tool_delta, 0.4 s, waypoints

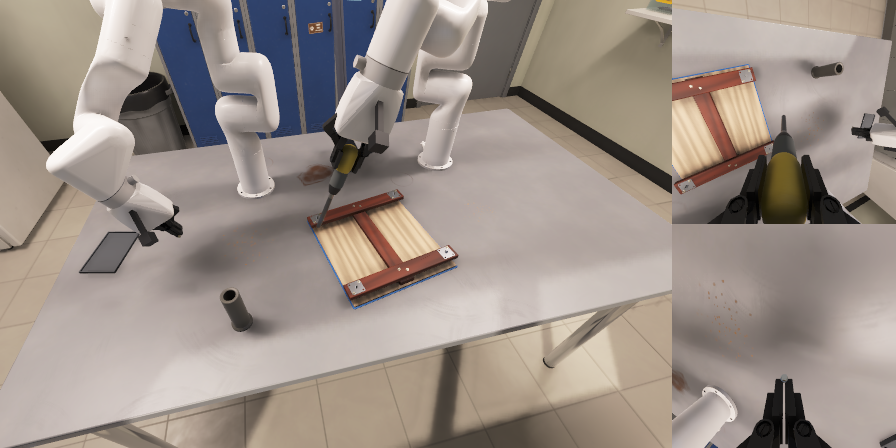R -432 562 554, 31 93 22, -86 37 -34, 2. L 16 334 517, -36 93 -11, -91 -37 -15, 34. Camera 658, -1 71 71, 100 2 0

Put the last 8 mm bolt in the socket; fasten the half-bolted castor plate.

R562429512507507442499 L497531521495501505466
